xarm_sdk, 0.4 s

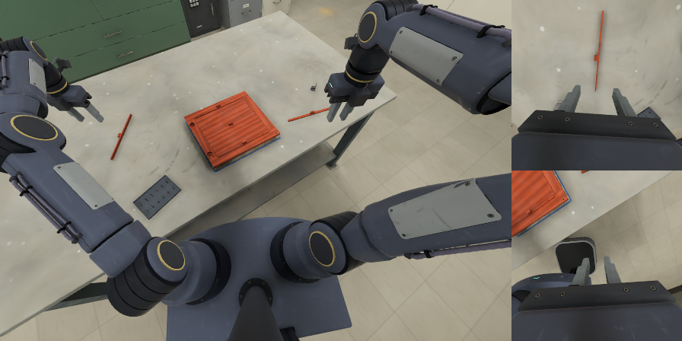R 372 -290 282, 1 1 -100, 0 -100 -1, 27. L 599 494 163, -1 0 -100, -20 -98 0, 60. Base. Camera 36 -9 689, 45 -7 -89, -16 -99 0
right.set_servo_cartesian([371.9, -289.8, 282.4, -179.7, -0.4, -0.2])
right.set_gripper_position(207)
left.set_servo_cartesian([598.8, 493.6, 162.8, 179.8, 0.5, -11.3])
left.set_gripper_position(467)
base.move(0.0, 0.0, 0.0)

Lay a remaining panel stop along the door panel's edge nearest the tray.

right.set_servo_cartesian([371.8, -289.9, 282.4, -179.7, -0.4, -0.2])
left.set_servo_cartesian([597.9, 493.0, 154.6, 179.8, 0.5, -11.3])
left.set_gripper_position(413)
